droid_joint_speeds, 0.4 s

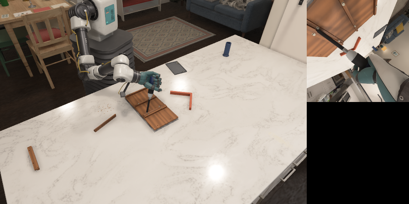R joints 30 27 101 69 -70 -145, 642 -247 171, 97 21 -14, -25 83 -50, 0, tips 35 61 104, 20 35 71, 6 34 70, -9 31 66, -23 36 55. Torso joints 276. Base. Camera 1074 -971 832, -42 61 -67, 83 56 -1

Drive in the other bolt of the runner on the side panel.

[0.00, 0.00, 0.00, 0.00, 0.00, 0.00, 1.00, 0.000, 0.000, 0.000, 0.000, 0.000, 0.000, 0.000, 0.000, 0.000, 0.000, 0.000, 0.000, 0.000, 0.000, 0.000, 0.000, 0.000, 0.000, 0.000]
